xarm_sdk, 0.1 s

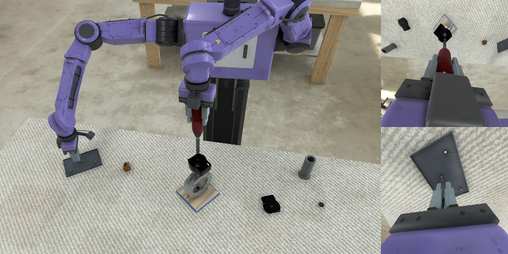R 419 -594 40, 2 -5 -100, 95 31 0, 9. L 492 -79 379, -1 0 -100, -17 -99 0, 35. Camera 1136 -5 1008, -69 -10 -72, -12 99 -3
right.set_servo_cartesian([418.8, -593.6, 39.6, 180.0, 2.8, 107.9])
right.set_gripper_position(82)
left.set_servo_cartesian([491.5, -79.4, 378.8, 179.7, 0.4, -9.8])
left.set_gripper_position(318)

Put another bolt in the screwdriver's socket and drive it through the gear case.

right.set_servo_cartesian([417.8, -592.8, 35.7, 180.0, 2.8, 107.7])
right.set_gripper_position(86)
left.set_servo_cartesian([491.2, -79.3, 380.0, 179.7, 0.4, -9.7])
left.set_gripper_position(3)
